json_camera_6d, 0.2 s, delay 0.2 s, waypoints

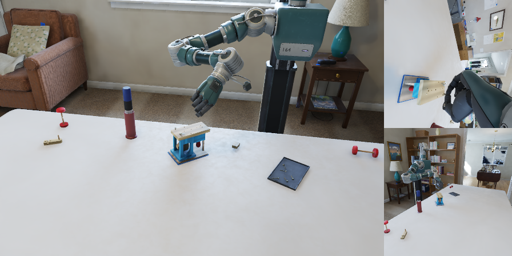R 14 -50 1074, -60 63 49, -16 50 -85, 0, tips 18 40 106, 19 53 108, 6 44 65, -10 42 58, -21 41 53. Base. Camera 662, 1 -86 -51
{"arm": {"position": [0.014, -0.050, 1.074], "rotation": [0.780, 0.592, 0.200, -0.163, 0.502, -0.849], "gripper": 0.000, "thumb": [0.018, 0.040, 0.106], "index": [0.019, 0.053, 0.108], "middle": [0.006, 0.044, 0.065], "ring": [-0.010, 0.042, 0.058], "little": [-0.021, 0.041, 0.053]}, "base": [0.000, 0.000, 0.000]}

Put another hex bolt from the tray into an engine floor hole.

{"arm": {"position": [0.015, -0.053, 1.072], "rotation": [0.788, 0.585, 0.194, -0.164, 0.502, -0.849], "gripper": 0.000, "thumb": [0.019, 0.044, 0.104], "index": [0.020, 0.049, 0.106], "middle": [0.006, 0.045, 0.063], "ring": [-0.010, 0.043, 0.056], "little": [-0.021, 0.042, 0.051]}, "base": [0.000, 0.000, 0.000]}
